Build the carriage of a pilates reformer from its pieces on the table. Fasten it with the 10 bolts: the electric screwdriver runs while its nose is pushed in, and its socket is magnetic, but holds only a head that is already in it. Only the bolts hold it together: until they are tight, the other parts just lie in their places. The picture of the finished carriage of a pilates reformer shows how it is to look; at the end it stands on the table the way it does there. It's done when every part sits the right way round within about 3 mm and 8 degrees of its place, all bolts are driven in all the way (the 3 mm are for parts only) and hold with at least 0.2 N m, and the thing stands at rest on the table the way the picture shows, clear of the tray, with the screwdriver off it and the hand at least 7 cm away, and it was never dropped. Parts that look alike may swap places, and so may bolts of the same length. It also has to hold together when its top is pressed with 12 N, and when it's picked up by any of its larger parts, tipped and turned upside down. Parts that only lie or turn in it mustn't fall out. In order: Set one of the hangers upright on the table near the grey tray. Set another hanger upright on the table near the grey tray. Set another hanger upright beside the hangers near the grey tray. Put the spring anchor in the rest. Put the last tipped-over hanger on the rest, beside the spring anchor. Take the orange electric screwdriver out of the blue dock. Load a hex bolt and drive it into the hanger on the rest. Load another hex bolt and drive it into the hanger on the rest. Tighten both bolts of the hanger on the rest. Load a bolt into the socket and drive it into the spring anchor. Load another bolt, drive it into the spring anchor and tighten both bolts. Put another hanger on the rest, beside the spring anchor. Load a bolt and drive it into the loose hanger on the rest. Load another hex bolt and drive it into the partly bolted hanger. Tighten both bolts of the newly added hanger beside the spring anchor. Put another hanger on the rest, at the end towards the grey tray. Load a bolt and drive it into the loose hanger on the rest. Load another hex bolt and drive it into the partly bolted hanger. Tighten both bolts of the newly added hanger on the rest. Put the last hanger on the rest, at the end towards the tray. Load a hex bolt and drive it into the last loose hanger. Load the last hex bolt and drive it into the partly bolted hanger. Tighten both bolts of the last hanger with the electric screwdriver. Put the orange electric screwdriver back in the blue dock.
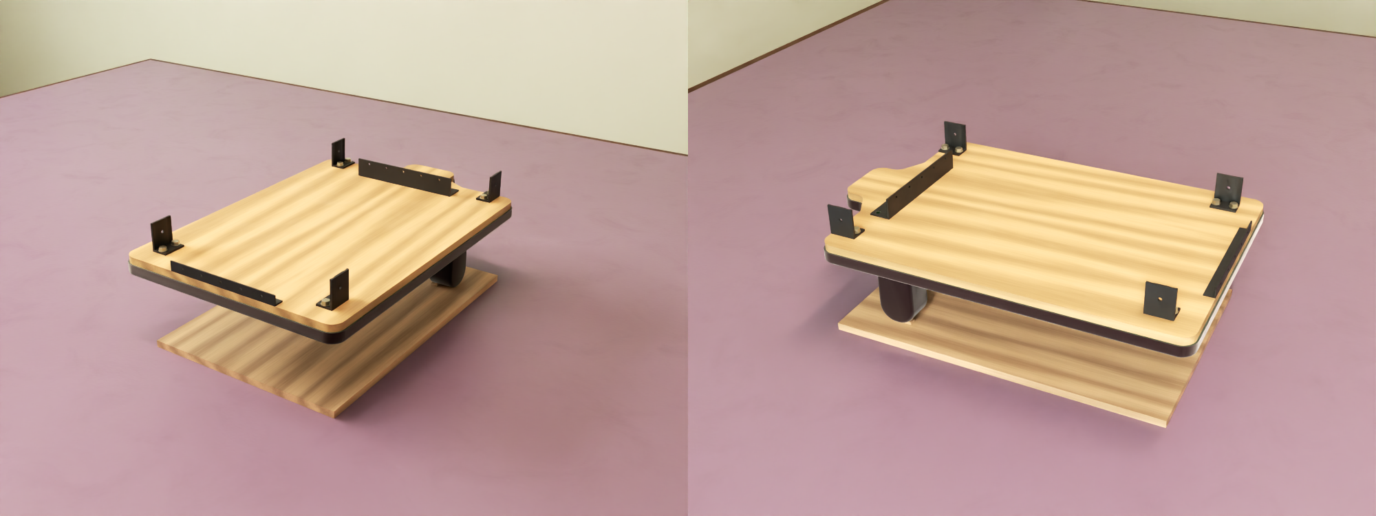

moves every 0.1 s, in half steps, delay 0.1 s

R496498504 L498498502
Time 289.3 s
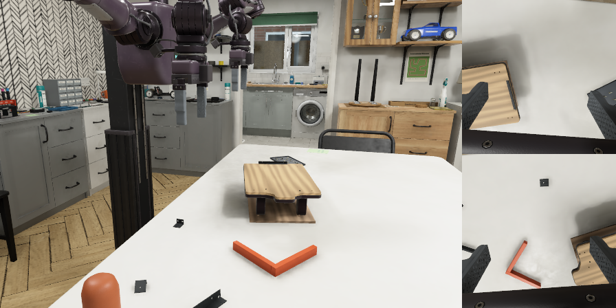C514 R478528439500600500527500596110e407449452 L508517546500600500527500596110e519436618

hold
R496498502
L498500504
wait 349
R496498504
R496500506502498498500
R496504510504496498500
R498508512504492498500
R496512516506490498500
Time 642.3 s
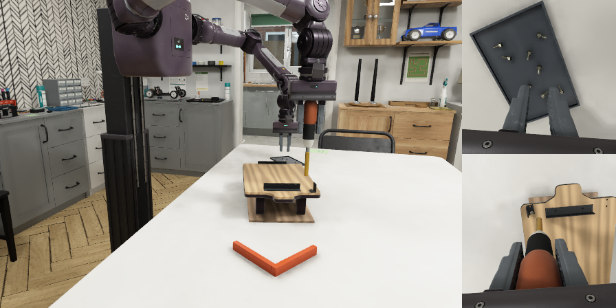C514 R550539458500600499400500501034e479445450 L559587605500600500401500513020e521468648

L504498506500506500500
L506500510500508500500
L508500516500512500500
L510498520500516500500
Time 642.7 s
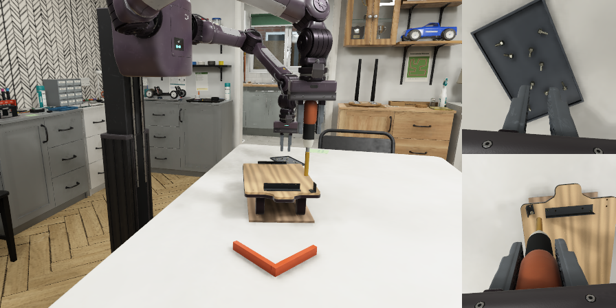C514 R550539458500600499400500501034e479445450 L561587607500600500402500519020e521468648

L510498518500514500500
L508500514500512500500
L506498510500510498500
L504498506500506498500
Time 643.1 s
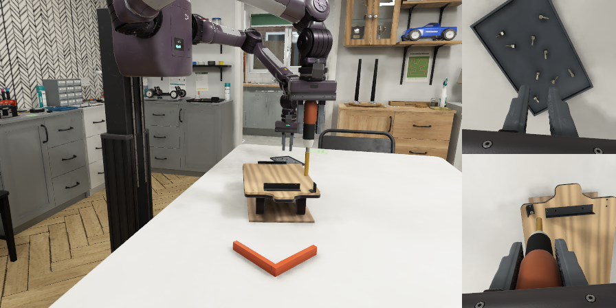C514 R550539458500600499400500501034e479445450 L564587611499600500404499529020e521467648

L500498504
hold
hold
hold
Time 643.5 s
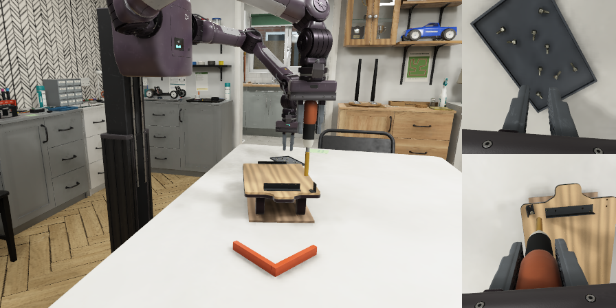C514 R550539458500600499400500501034e479445450 L564587611500600500405500530020e521467648

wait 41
L498500498500500500489
L496508498
L496518496
L496528496
L496532496
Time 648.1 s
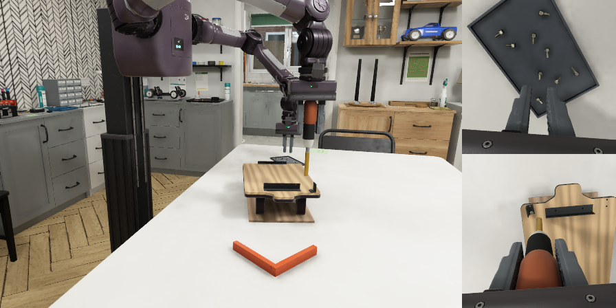C514 R550539458500600499400500501034e479445450 L564591611500600500405500530007e522470646

L496526496
L496520498
L496514500
L498510500
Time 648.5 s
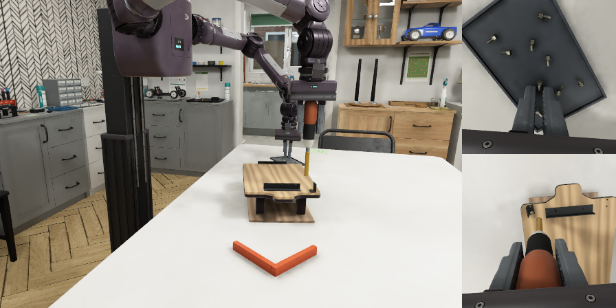C514 R550539458500600499400500501034e479445450 L564596610500600500405500530007e522473644

L498506500
L498504500
L498500502
hold
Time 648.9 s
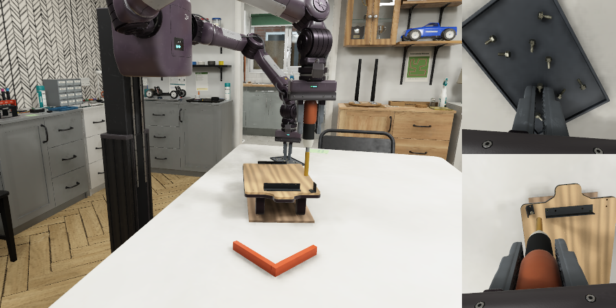C514 R550539458500600499400500501034e479445450 L564597610500600500405500530007e523474643

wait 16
L498500502500500500493
hold
hold
hold
hold
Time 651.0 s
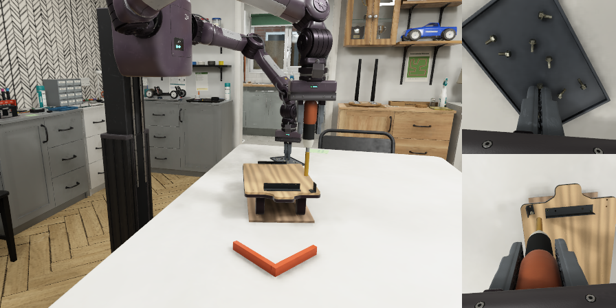C514 R550539458500600499400500501034e479445450 L564597610500600500405500530002e523474643

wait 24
L496496500
L496488500
L496476496496498498500
L494466488492494496500
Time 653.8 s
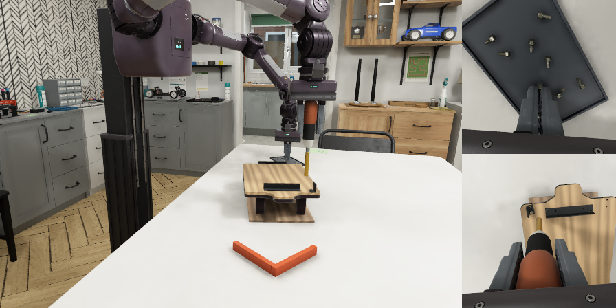C514 R550539458500600499400500501034e479445450 L564596610500600499405500530002e522472645

L492460480486490492500
L488458472480486490500
L485458462476484488500
L483464452474484490500
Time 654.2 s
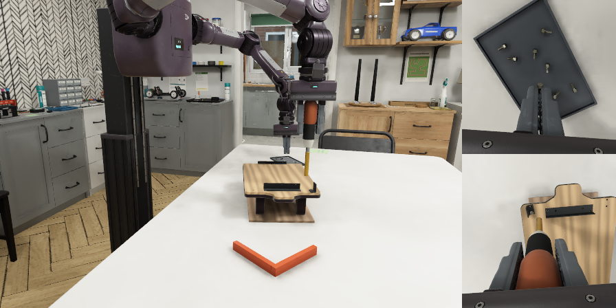C514 R550539458500600499400500501034e479445450 L562589606505599490403508523002e518469653

L481470446472484490500
R496494504 L479474444472484490500
R494486516500496500500 L479476442472484490500
R493478532500492500500e506484514 L477476440472484492500
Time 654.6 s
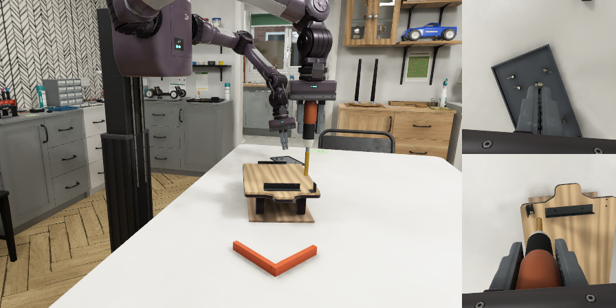C514 R550538459500600499400500501034e479445450 L558581593516594469402519506002e509469662

R487472552500488500500 L477478442472484492500e486508512
R483468568500484500500 L479480442470484493500
R483468576500484500500 L479482444470486495500
R483474580500482500500 L477486444470486495500
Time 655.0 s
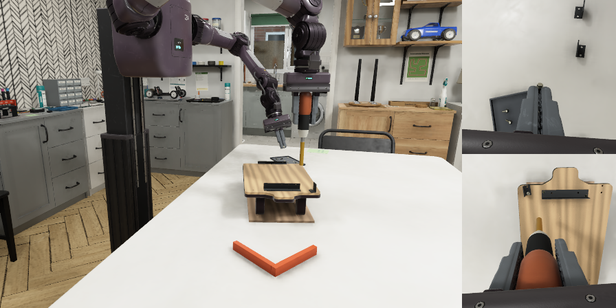C514 R548532472500600499400500491034e479440452 L554577580526584452403524489002e506471665

R483478584502482500500 L477484442470486495500
R484480586502482500500 L477484442468486495500
R482482586500482500500 L475484442468488497500
R482486586500484500500e523476544 L475486444468490497500
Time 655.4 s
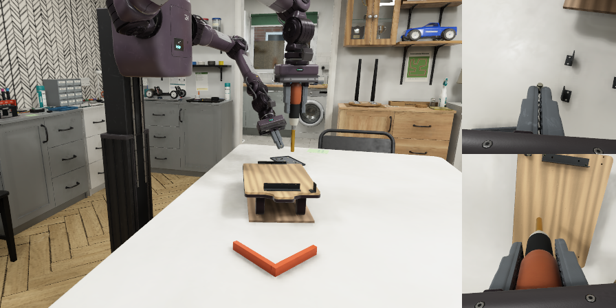C514 R545529488500600499402500479034e481438455 L550574569533572439406523475002e505475665

R482488586500484500500e521470550 L475486442468490497500
R481488584500482500500 L475488442468490499500e514536476
R482488586502482500500 L473486440468490499500
R486490586502482500500 L473486440468490499500
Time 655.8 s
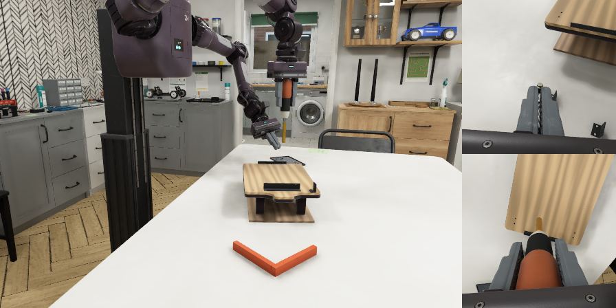C514 R541526510501600499406500465034e486433466 L544571555540553425409516462002e506484661

R486496586500482500500 L475490442468492499500
R485500584500482500500 L477492446468494501500
R485506574500484500500 L479494452472494500500
R487510562502488500500e517504544 L481494460476496498500
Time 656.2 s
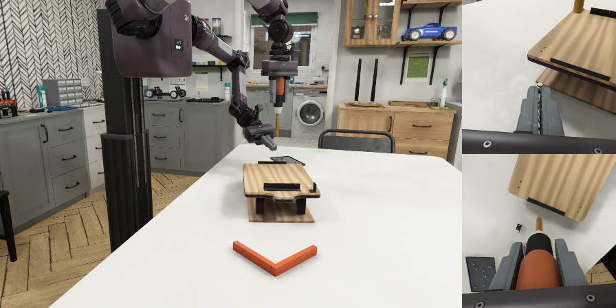C514 R539526529500600499412500452034e492434477 L539569543545534417411505454002e507495654

R489510542502492500500 L485496470482498498500
R492506524500494500500 L490500482490498500500
R494502508 L496500490
hold
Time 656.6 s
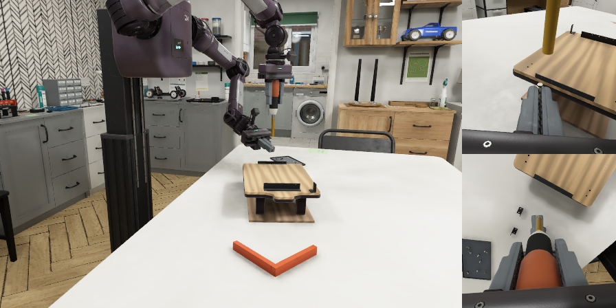C514 R537528537500600499415500447034e493434482 L537569538547524415412500452002e506500650

L498498500500500500500
hold
hold
hold
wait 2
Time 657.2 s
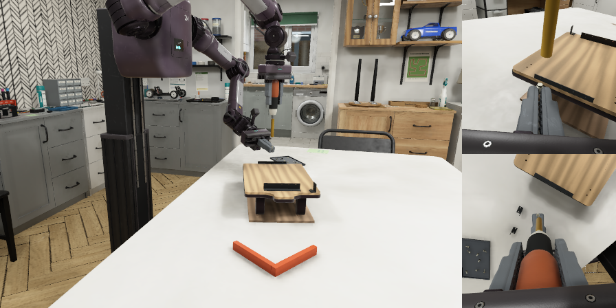C514 R537529537500600499415499447034e493434482 L537569538547524415412500452002e506500650

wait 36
R498500500
R498506500
R498514500
R500522500
R498524502
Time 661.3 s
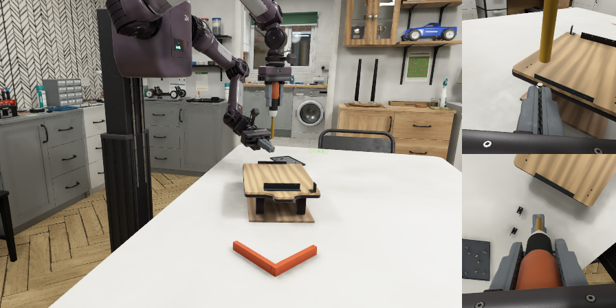C514 R537530537500600499415499447034e494435482 L537569538547524415412500452002e506500650

R498522502
R498516500
R496512498
R496504498
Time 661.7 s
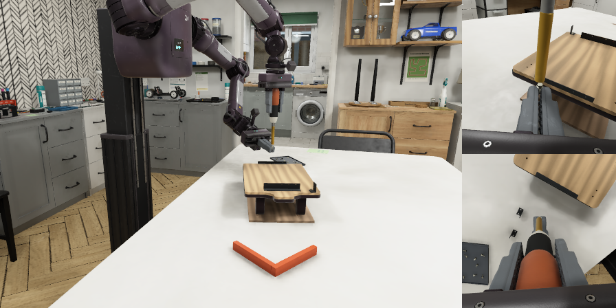C514 R538536538500600499415499447034e495438483 L537569538547524415412500452002e506500650

hold
hold
hold
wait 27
R498500498
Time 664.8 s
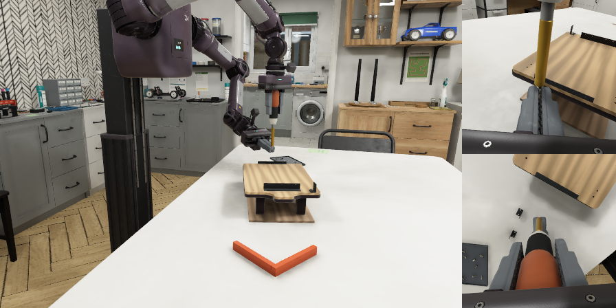C514 R537537538500600499415499447034e496439483 L537569538547524415412500452002e506500650

R498502498
R498504498
hold
R496500498500526498500
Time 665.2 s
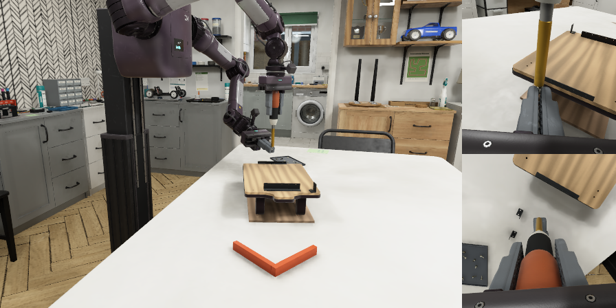C514 R538538538500600499415499447034e496439483 L537569538547525415412500452002e506500650

R496500498500572498500
R496500498500604500500e506524494
R496500498500616500500e504510502
R496502500500618500500e502502504
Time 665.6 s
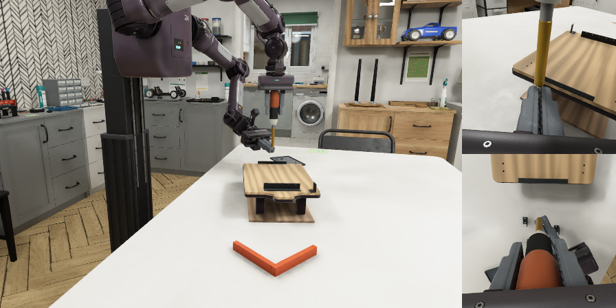C514 R538537538500600499400500502034e496442482 L537569538547525415412500452002e506500650

R494502500500616498500e502506500
R496500498500578498500
R496500498502510500500
R498502498502476500500
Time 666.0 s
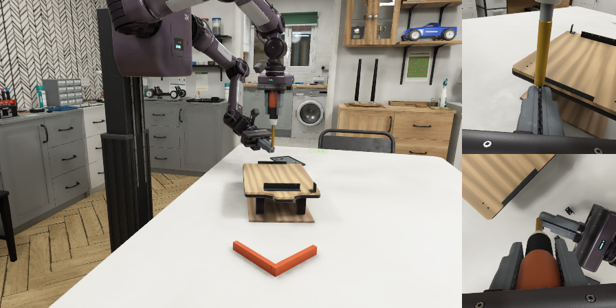C514 R537537538500600499420501560034e496443482 L537569538547524415412500452002e506500650

R498502498500482500500
hold
R496500498
hold
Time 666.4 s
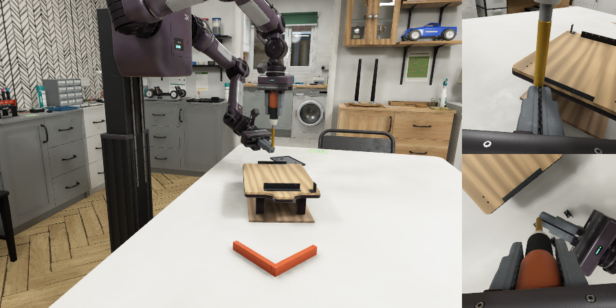C514 R537537538500600499416500554034e496443482 L537569538547524415412500452002e506500650

hold
hold
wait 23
R496502496500492500500
R496502496500450500500e498486508
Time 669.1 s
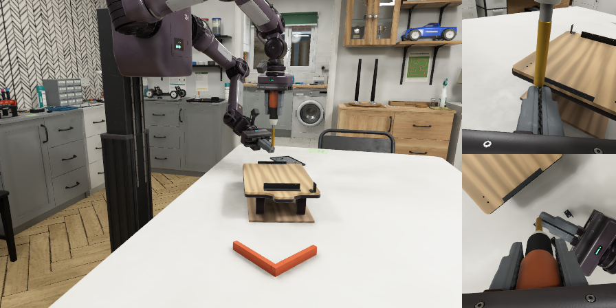C514 R537537538500600499415501552034e496442482 L537569538547524415412500452002e506500650

R496500496500406500500
R498500498500386500500
R498500498500382500500e494470524
R498502498500384500500
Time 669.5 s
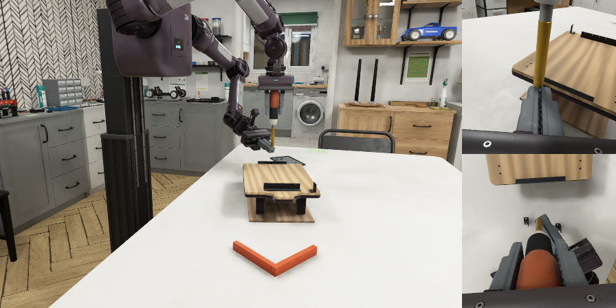C514 R537537538500600500401500487034e495438483 L537569537547524415412500452002e506500650

R498500498500396498500
R496500496498454498500
R496502496498514500500
R496502498500526500500e504506504 L496496498
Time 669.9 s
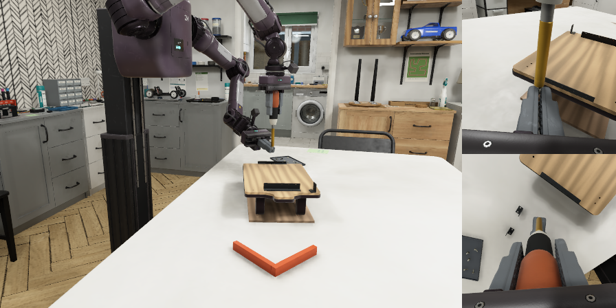C514 R537537538501600499420500440034e494433486 L537569538547524415412500452002e506500650

hold
hold
hold
hold
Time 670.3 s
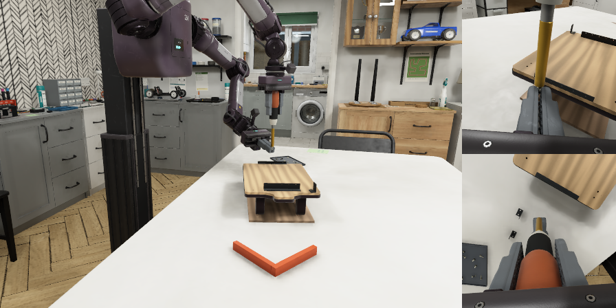C514 R537537538500600499416500446034e494433486 L537569537547525415412500452002e506500650

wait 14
R498500498
R498496498
R498486498
R496476500
R498468498
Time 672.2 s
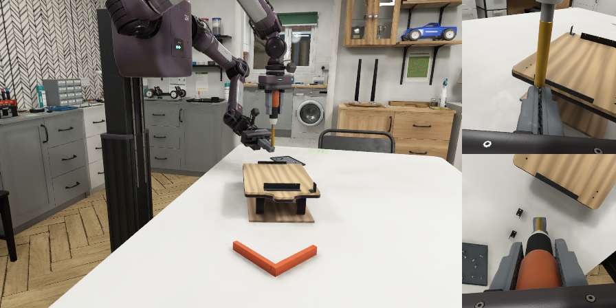C514 R537536538500600499415500447034e493432486 L537568537547524415412500452002e506500650

R498464498
R498470498
R498480498
R498488498
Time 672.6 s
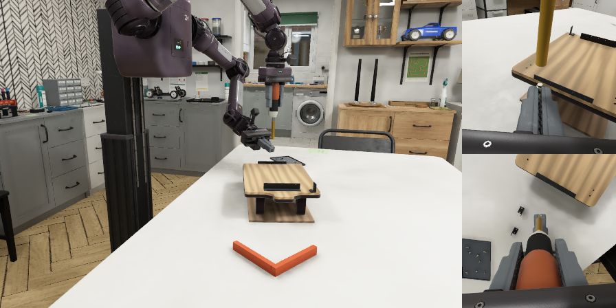C514 R538530537500600499415500447034e492429485 L537569537547524415412500452002e506500650

hold
hold
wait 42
R496500498
R496504500
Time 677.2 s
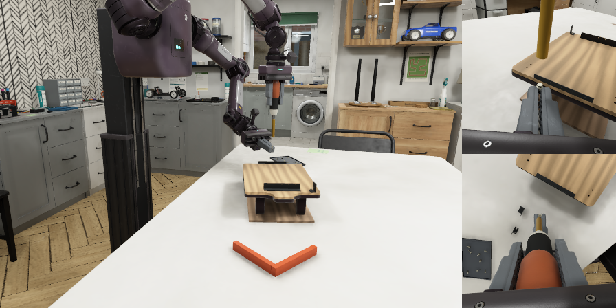C514 R538529537500600499415500447034e492429485 L537569537547524415412500452002e506500650

R496512500
R496518498
R496520498
R496520500
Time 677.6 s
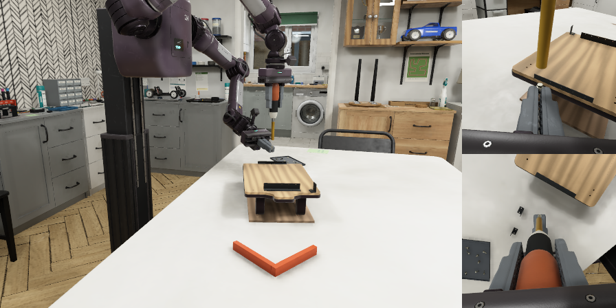C514 R537532538500600499415500447034e493430485 L537569537547524415412500452002e506500650

R496516500
R496510498
hold
hold
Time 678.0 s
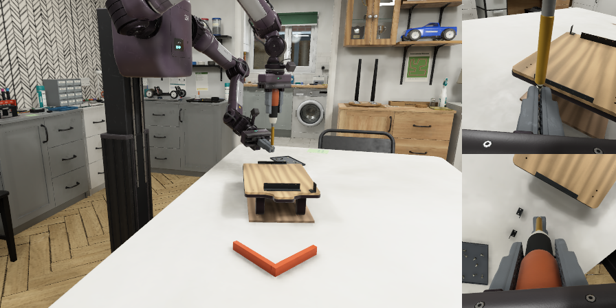C514 R537536538500600499415500447034e494433485 L537569537547524415412500452002e506500650

hold
R498498500
hold
hold
hold
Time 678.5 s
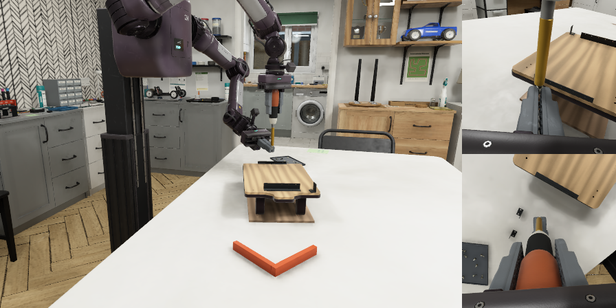C514 R537537538500600499415500447034e494433486 L537569537547524415412500452002e506500650

R496496498
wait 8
R496502498
R496506498
R498504498
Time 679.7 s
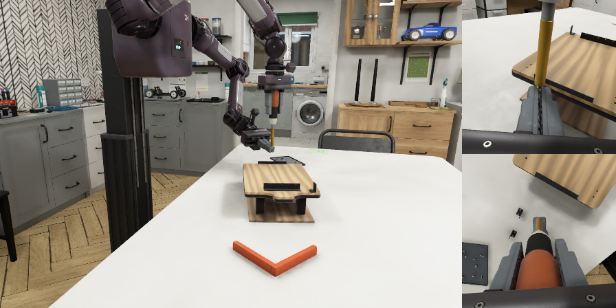C514 R537537538500600499415500447034e494433485 L537569537547524415412500452002e506500650

R498500498500508500500
R496500498500548498500
R496500498500592498500e508526490
R496500498500612500500
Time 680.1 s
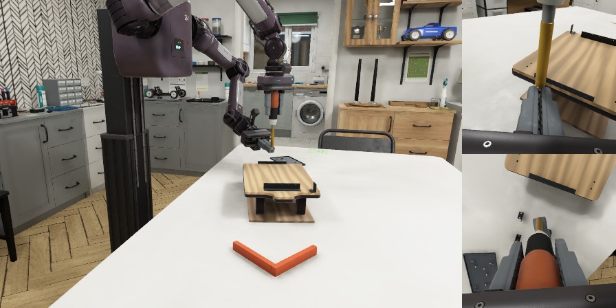C514 R537537538501600499405500470034e495435485 L537569538547525415412500452001e506500650

R496500498500616500500
R496500498500616498500e506532488
R496500498502604500500
R496498498502544500500
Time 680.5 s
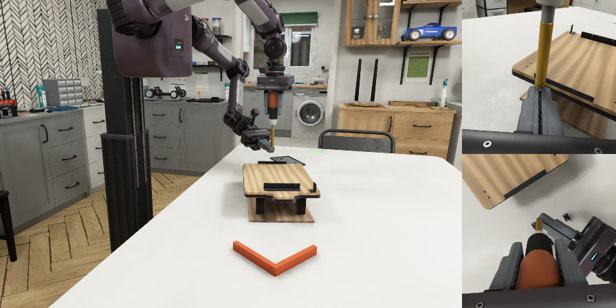C514 R537537538500600499415501553034e496441482 L537569537547524415412500452001e506500650

R496496498500486500500
R496498498500476500500
R496498500
hold
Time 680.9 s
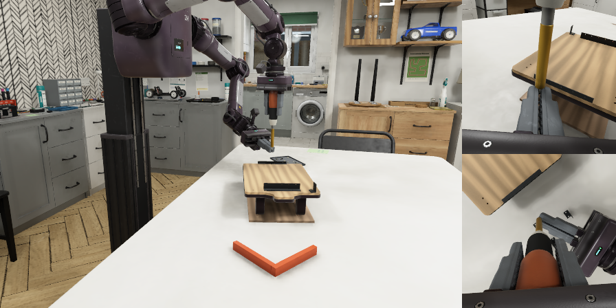C514 R537538537500600499416500554034e496443481 L537569537547524415412500452002e506500650

R498496498500498500500
hold
hold
hold
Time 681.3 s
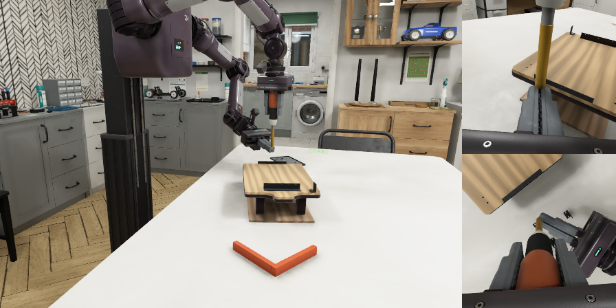C514 R537538537500600499415500553034e496443481 L537569537547524415412500452001e506500650

hold
hold
hold
hold
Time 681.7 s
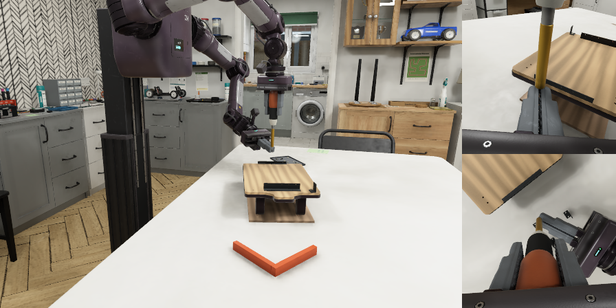C514 R537538537500600499415500553034e496443481 L537569537547524415412500452001e506500650

hold
hold
hold
hold
hold
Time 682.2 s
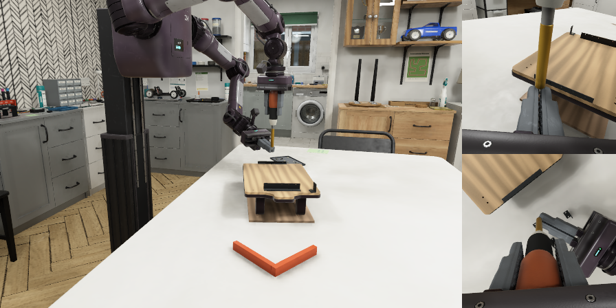C514 R537538537500600499415500553034e496443481 L537569537547524415412500452002e506500650

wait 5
L498500500500500500514
L498500500500500500510
hold
hold
hold
hold
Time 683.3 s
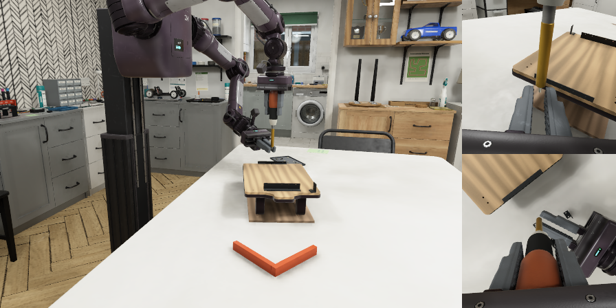C514 R537538537500600499415500553034e496443481 L537569537547524415412500452012e506500650

hold
hold
hold
hold
hold
hold
hold
hold
hold
hold
hold
hold
hold
hold
hold
hold
hold
hold
hold
hold
L498498498
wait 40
L496498500
L496498502
L494496506
R496496498 L488496512
